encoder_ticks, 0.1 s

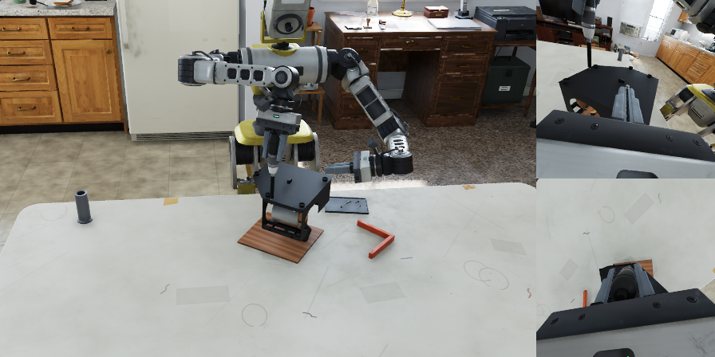R joints 108 22 -95 80 -94 95 -91, 547 -118 334, 29 -18 -94, -53 -85 0, 30. L joints 49 25 -37 67 -58 90 -80, 481 64 243, -29 -93 -20, -95 30 0, 2. Torso joints 422. Base. Camera 1886 -377 1037, -85 16 -49, 17 99 3
3273,2295,972,2958,977,3127,1011,30,2609,2338,1632,2807,1384,3076,1140,2,422,0,0,2048

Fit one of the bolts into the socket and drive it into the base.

3272,2297,972,2959,976,3124,1010,0,2610,2337,1632,2805,1384,3076,1139,0,422,0,0,2048
